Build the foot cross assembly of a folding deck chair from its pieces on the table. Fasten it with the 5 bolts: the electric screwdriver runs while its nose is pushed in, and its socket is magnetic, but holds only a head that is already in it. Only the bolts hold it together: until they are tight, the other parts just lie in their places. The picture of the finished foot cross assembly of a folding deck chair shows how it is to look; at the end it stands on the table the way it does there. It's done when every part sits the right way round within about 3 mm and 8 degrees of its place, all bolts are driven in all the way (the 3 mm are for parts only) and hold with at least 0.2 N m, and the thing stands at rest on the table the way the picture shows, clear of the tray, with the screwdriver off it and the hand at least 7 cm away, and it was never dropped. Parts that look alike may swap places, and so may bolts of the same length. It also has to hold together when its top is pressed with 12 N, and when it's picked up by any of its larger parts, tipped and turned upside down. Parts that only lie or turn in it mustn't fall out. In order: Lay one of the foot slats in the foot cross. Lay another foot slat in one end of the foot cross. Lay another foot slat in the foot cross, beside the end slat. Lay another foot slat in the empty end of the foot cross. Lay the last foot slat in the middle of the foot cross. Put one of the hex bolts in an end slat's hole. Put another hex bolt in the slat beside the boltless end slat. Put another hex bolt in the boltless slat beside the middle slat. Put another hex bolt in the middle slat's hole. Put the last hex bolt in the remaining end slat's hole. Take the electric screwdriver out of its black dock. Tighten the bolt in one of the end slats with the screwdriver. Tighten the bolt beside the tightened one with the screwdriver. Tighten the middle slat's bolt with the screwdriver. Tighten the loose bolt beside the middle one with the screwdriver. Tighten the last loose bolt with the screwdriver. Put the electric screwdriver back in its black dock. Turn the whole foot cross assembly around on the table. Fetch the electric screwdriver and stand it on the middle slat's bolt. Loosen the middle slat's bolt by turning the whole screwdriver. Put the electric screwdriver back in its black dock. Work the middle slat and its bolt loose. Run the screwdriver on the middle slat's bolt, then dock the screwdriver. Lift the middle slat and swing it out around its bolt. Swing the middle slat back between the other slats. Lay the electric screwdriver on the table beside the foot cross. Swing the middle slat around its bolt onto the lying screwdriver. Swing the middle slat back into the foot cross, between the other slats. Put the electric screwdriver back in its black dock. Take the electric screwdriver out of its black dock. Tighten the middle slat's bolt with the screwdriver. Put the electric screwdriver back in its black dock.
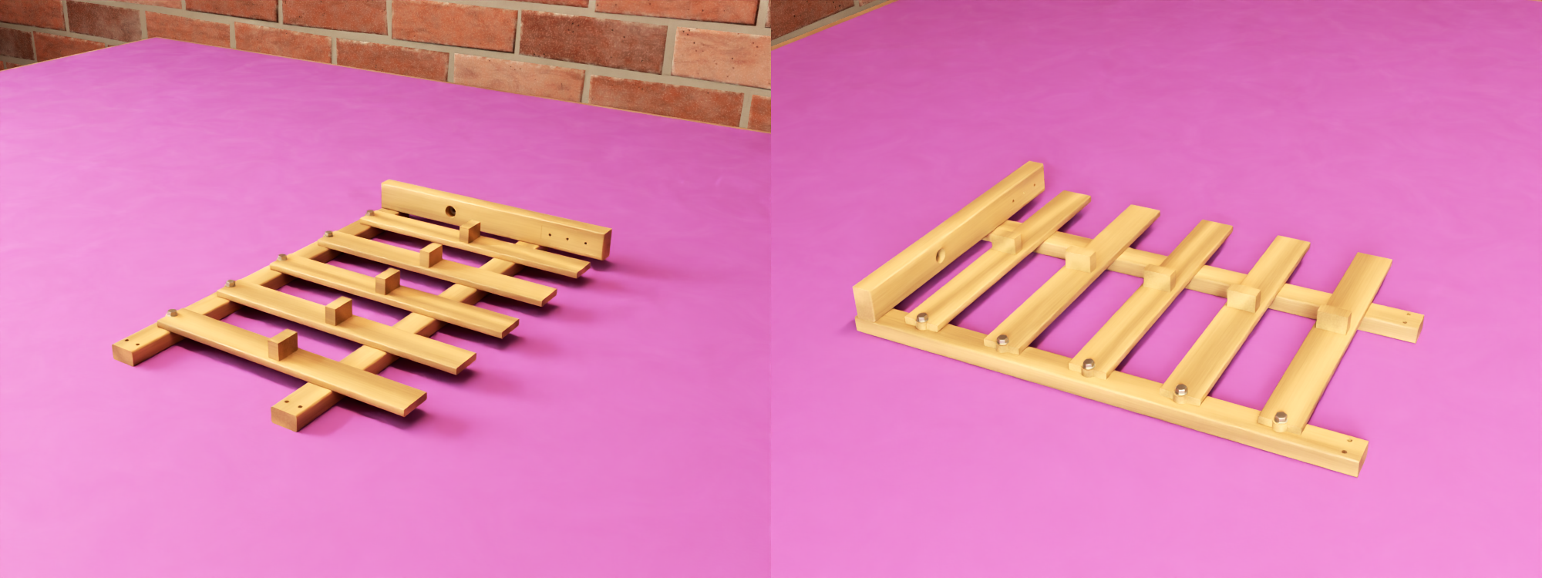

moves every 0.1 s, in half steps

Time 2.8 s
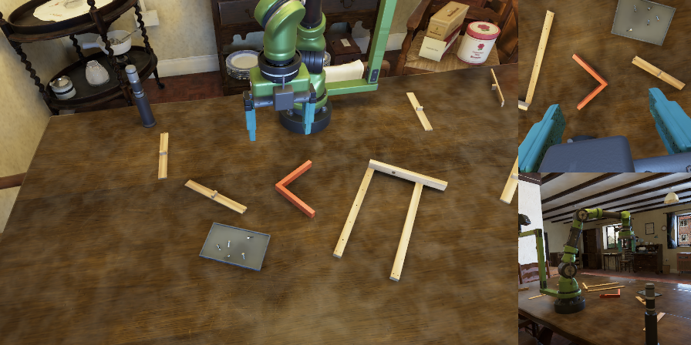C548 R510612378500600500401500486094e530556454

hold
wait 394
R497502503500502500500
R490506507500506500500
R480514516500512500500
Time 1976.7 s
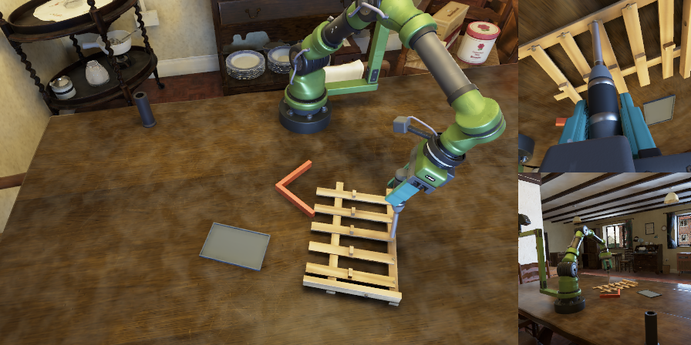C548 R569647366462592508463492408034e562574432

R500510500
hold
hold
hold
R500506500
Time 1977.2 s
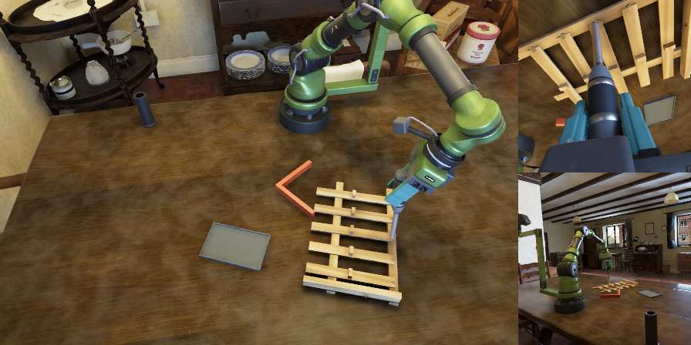C548 R569647366462592508462492408034e562574431

R499504501
R500502503
R501502501
R500502500
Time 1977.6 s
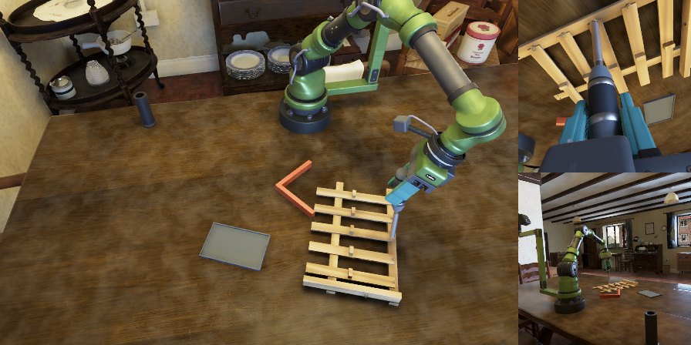C548 R569646366462592508462492408034e562573432

hold
hold
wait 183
R500506500
R500508500
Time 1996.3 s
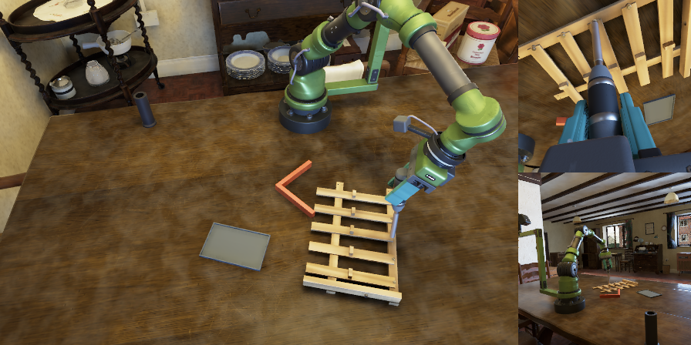C548 R569646366462592508462492408034e562573432

R500510500
R501512499
R501512499
hold
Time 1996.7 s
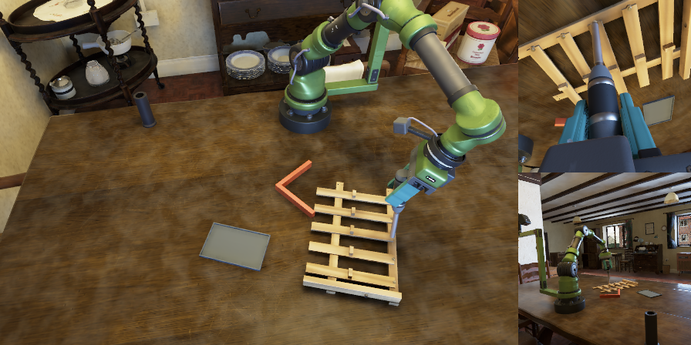C548 R569647366462592508463492407034e562574431

R500510500
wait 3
R500508500
R499504501
R499500501
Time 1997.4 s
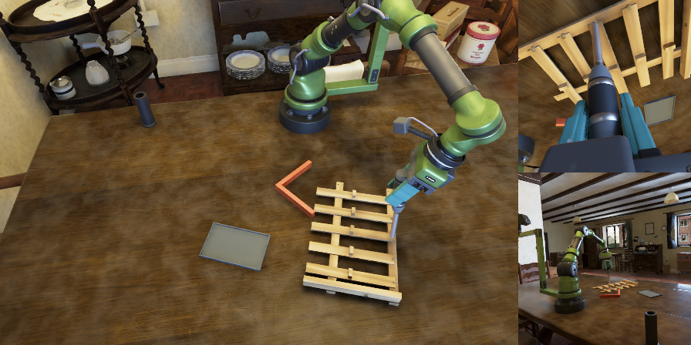C548 R569647366462592508462492408034e562574431

R499500501
hold
R500508500
R500512500
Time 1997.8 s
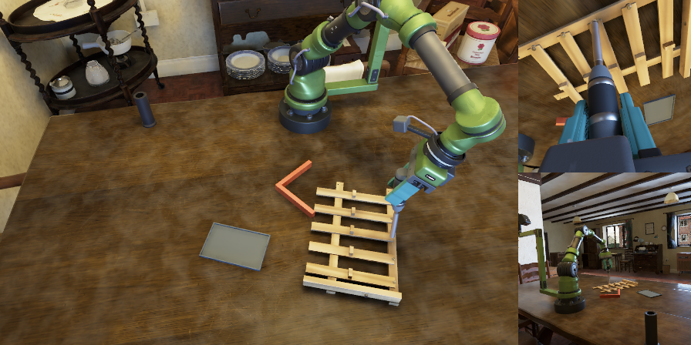C548 R569646366462592508462492408034e562573432

R500512500
R500512500
R500512500
hold
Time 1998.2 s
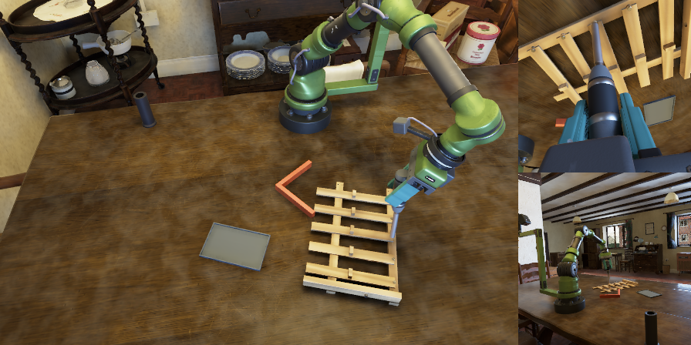C548 R569647366462592508462492408034e562574431

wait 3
R500510500
R499504501
R499500501
R499500501
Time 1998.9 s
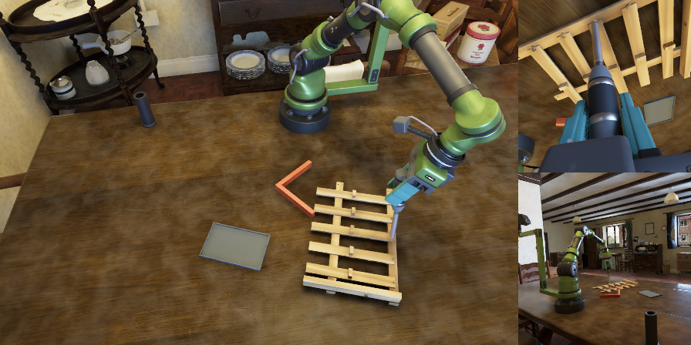C548 R569646366462592508462492408034e562573432

hold
R500508500
R500512500
R500512500
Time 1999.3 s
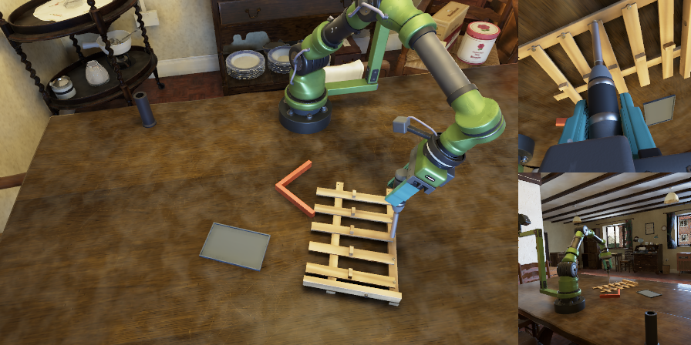C548 R569646366462592508462492408034e562574432

R500512500
R500512500
R500512500
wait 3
R500510500
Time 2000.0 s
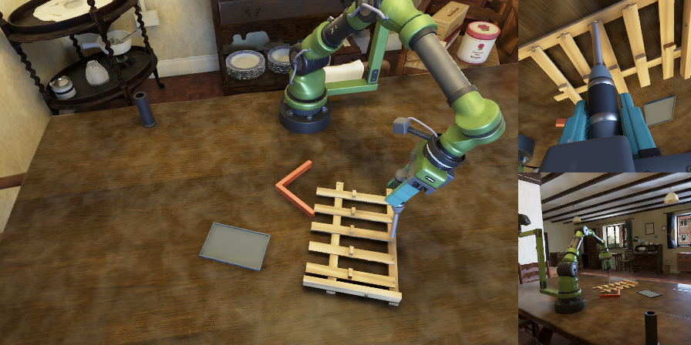C548 R569647366462592508462492408034e562574431

R500504500
R499500501
R499500501
hold
R500502500
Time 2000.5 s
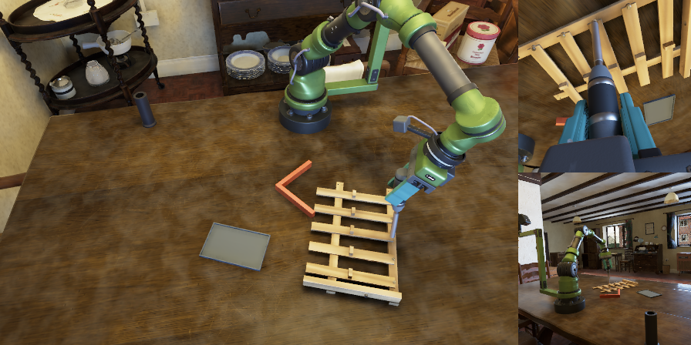C548 R569646366462592508462492408034e562573432

hold
hold
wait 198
R500506500
R500510500
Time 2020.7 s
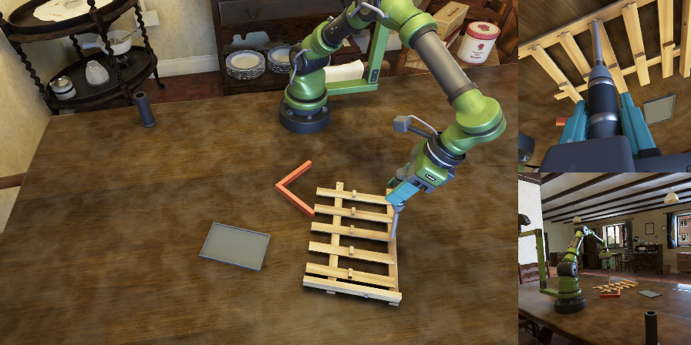C548 R569646366462592508462492408034e562574432

R501510499
R502510496501500501500
R504510493504502504500
R506510492505502506500
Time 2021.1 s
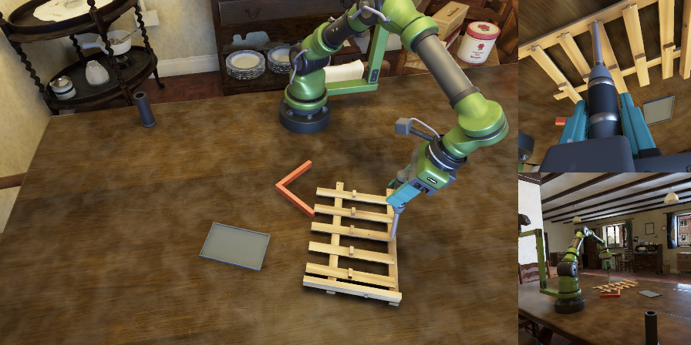C548 R570647366461592510462494408034e563575430

R506508492505500506500
R507508490508500506500
R509508486510500507500
R510510485511500509500
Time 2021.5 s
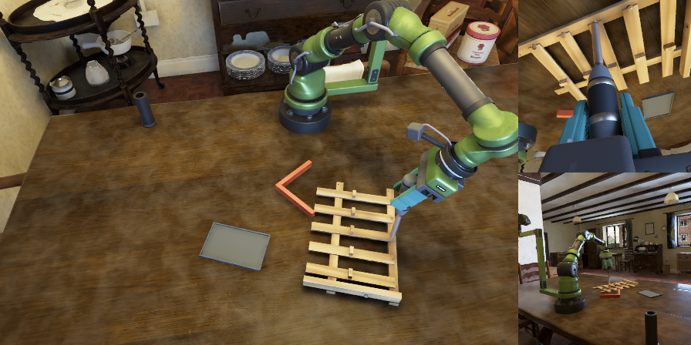C548 R571646363456589516463498407034e566582425

R510510488507500507500
R507512493504500504500
R504512496
R502512496500500500500
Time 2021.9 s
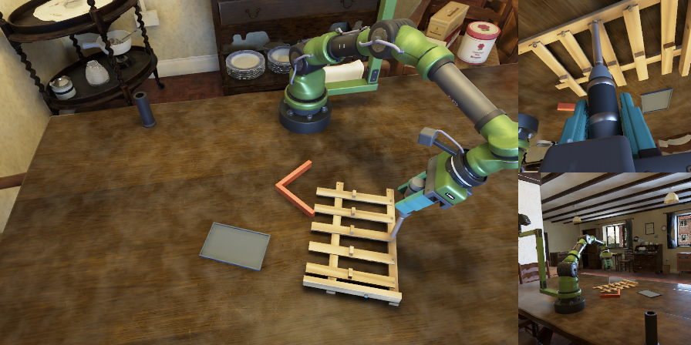C548 R573646362453586520463501407034e569589421

hold
hold
R501510499
R503504497
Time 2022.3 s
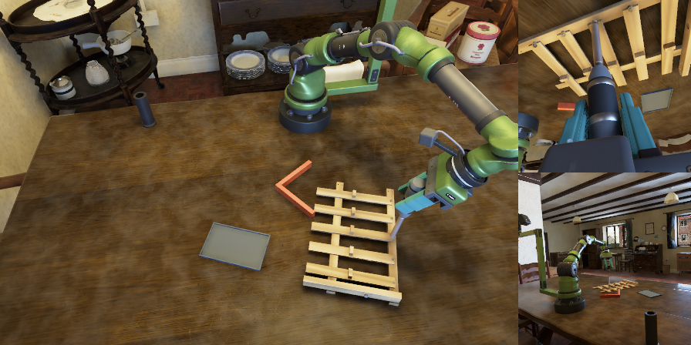C548 R573646362452586520462501407034e569589421

R503500497
R501500499
R501504499
R501508499
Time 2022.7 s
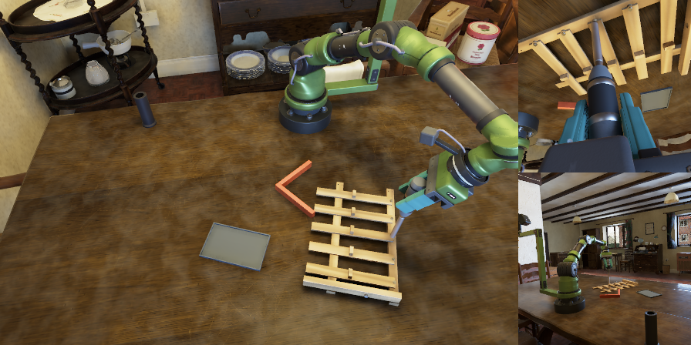C548 R573645362452586520463501407034e569589421

R501512499
R501514499
R500514497
R500514497
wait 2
R501512499
R501504499
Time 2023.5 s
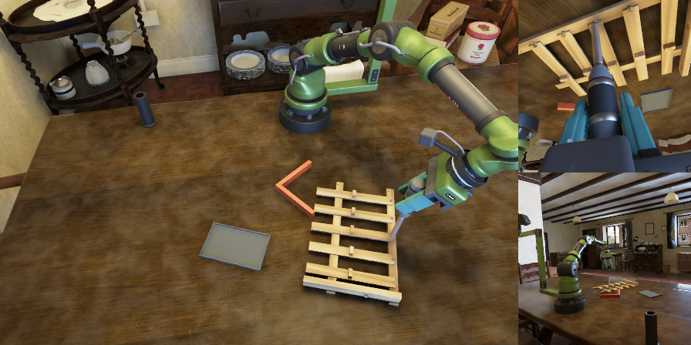C548 R573646362452586520462501407034e569589421

R503500497
R501500499
hold
R501508499
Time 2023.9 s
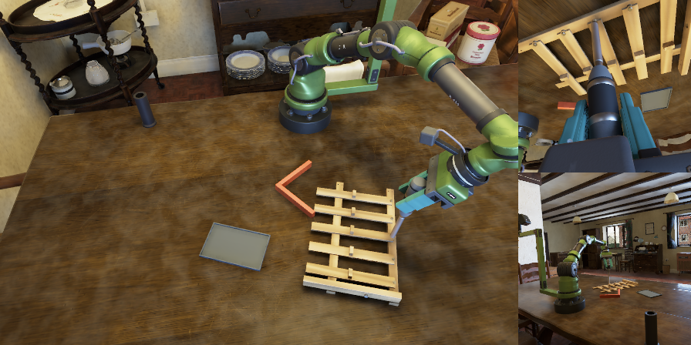C548 R573645362452586520463501407034e569589421

R501512499
R501514499
R501514499
R501516499
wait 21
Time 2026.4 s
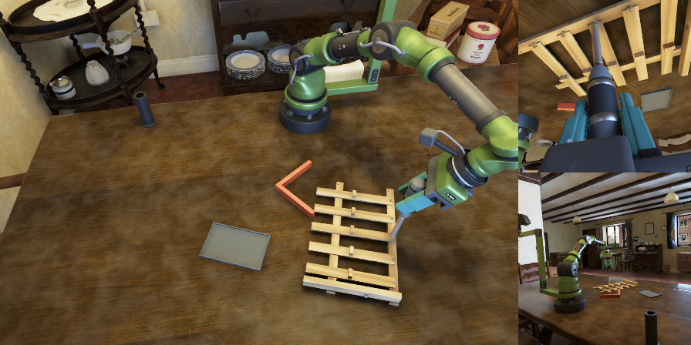C548 R573646361452586520463501407034e569589421

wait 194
R500512500
R500510500
R501506501
R501502501
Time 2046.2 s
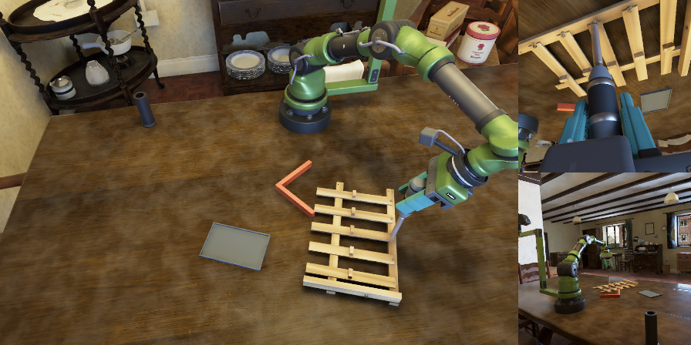C548 R573645361453586520463501407034e569589421

R504502507496500501500
R505504514491500505500
R516502520487500512500
R526502522485500522500
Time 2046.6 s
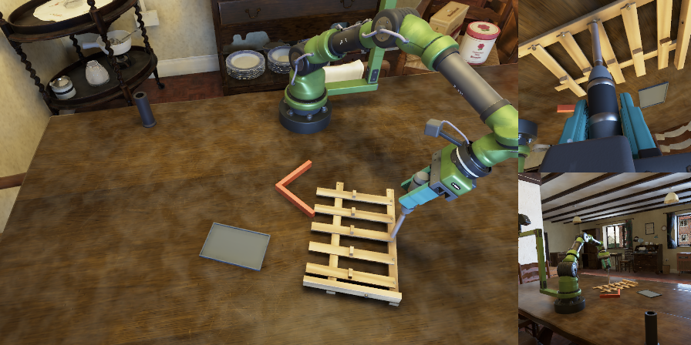C548 R576645365446583512463490408034e571585426

R533506524485500528500
R534510525483500529500
R532512525482502528500
R530514524485502525500
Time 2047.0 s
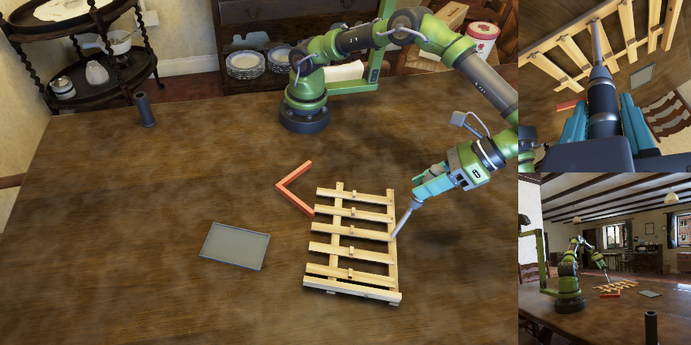C548 R583646369429570501468468411034e581587432

R521512516489500518500
R514510509495500510500
R506504503500502503500
R503500503
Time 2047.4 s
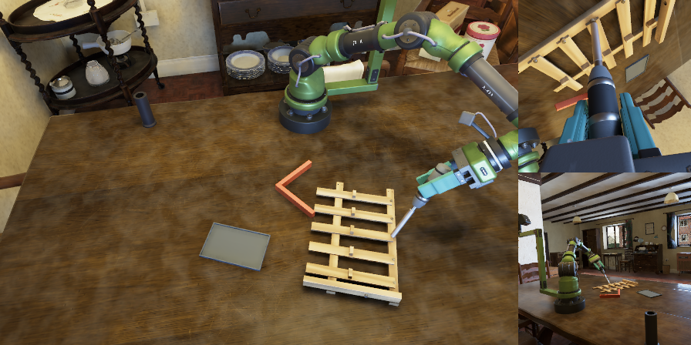C548 R586647371424564498470462413034e586591434

R501498501
R501494501
hold
hold
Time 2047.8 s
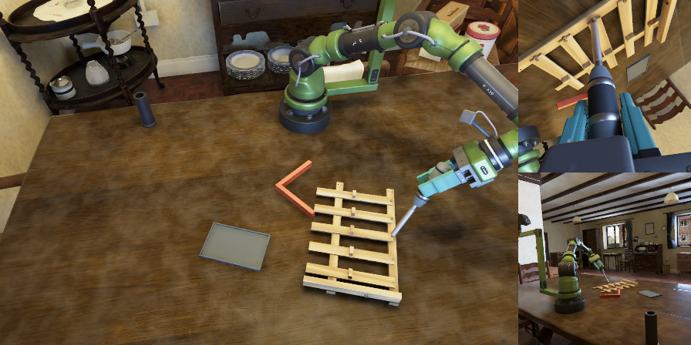C548 R586647371424565499470463412034e586591434

hold
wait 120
R500496500
R499494499
R500490500
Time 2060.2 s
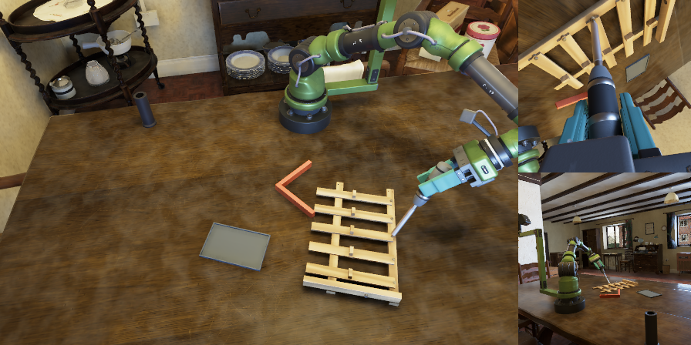C548 R586646371424565499470463412034e586591434

R500490500
R501490499
R500492500
hold
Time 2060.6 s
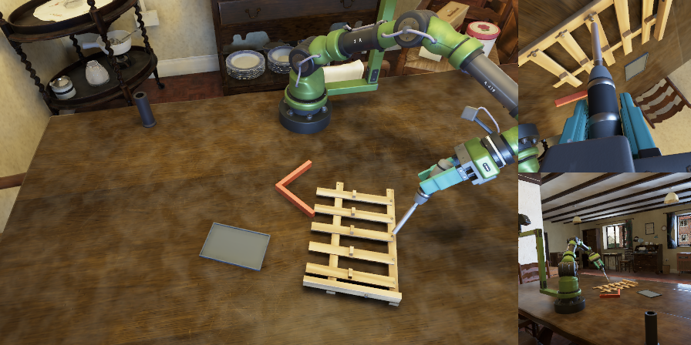C548 R586644371424565499470463412034e585590434

hold
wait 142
R500494500
R500488500
R493474501
